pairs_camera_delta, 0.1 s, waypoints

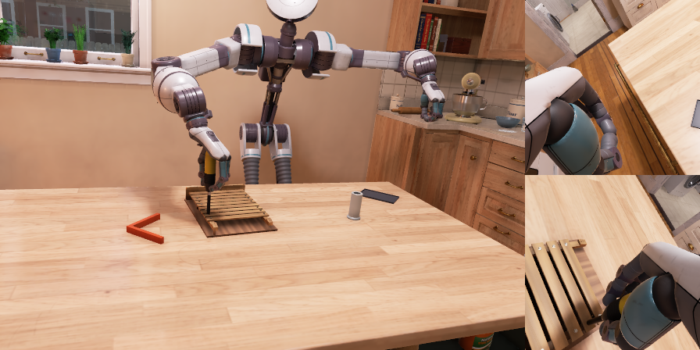R -163 24 1268, -23 93 28, 82 34 -47, 21, tips 22 39 152, 33 79 154, 9 81 154. L 698 -223 1740, -8 96 29, -29 -30 91, 0, tips 24 -50 133, 28 -64 135, 9 -54 88. Base. Camera 539, 8 -95 -29

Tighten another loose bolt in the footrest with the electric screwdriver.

R: position x=+0 y=+4 z=+1 rotation rx=-0.1 ry=+0.4 rz=+0.1 grip=-15 thumb thumb_x=+0 thumb_y=+23 thumb_z=-8 index index_x=-1 index_y=-6 index_z=-1 middle middle_x=-1 middle_y=-14 middle_z=-6 | L: position x=+0 y=+0 z=-1 grip=+1 thumb thumb_x=+0 thumb_y=-1 thumb_z=+0 index index_x=+0 index_y=+0 index_z=-1 middle middle_x=+0 middle_y=+0 middle_z=+0 | base forward=+1 left=-1 turn_left=+0.0
